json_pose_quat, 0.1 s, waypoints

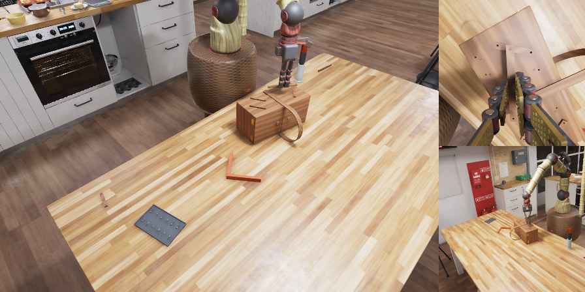R 471 -79 968, 0 1 -100, 80 -59 -1, 10. Base. Camera 1090 -1007 1587, -55 49 -67, 68 73 -2
{"arm": {"position": [0.471, -0.079, 0.968], "rotation": [0.004, -0.893, -0.450, -0.003], "gripper": 0.010}, "base": [0.000, 0.000, 0.000]}

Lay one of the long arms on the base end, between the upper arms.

{"arm": {"position": [0.457, -0.161, 0.967], "rotation": [0.000, -0.947, -0.322, 0.004], "gripper": 0.000}}
